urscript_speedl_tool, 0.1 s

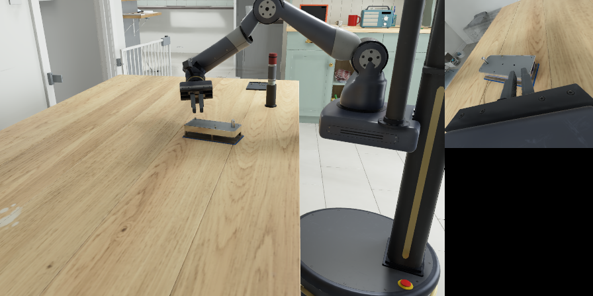R -82 359 1216, 10 41 -91, -100 4 -9, 12. Base. Camera 429, 0 38 93, 100 0 0

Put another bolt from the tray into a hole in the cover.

speedl(in_tool([-0.086, -0.079, -0.160, -0.21, -0.33, 0.54]), a=5)
rq_move(227)
set_base([0.000, 0.000, 0.00])
